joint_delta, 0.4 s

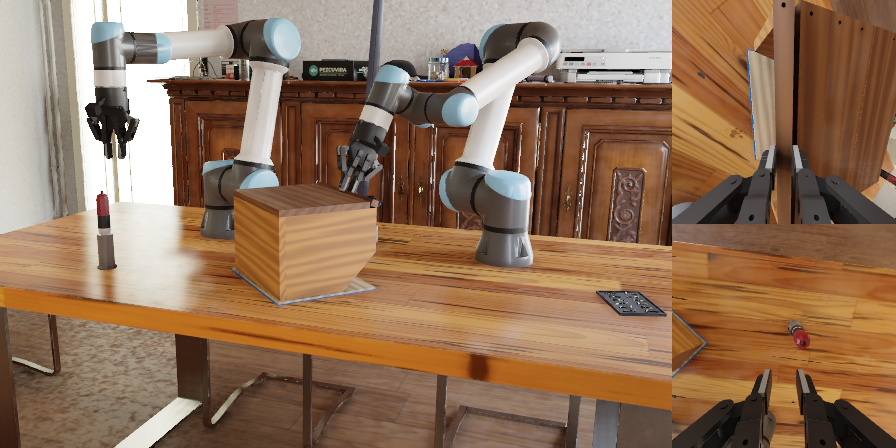R joints -27 -12 108 96 90 -33, 479 -482 302, 0 0 -100, 11 -99 0, 27. L joints 34 -20 134 139 86 82, 314 70 226, 31 -29 -91, 67 -61 42, 16. Camera 1868 602 491, -92 -33 -22, -34 94 0

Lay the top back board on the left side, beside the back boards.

L500501501502500500515
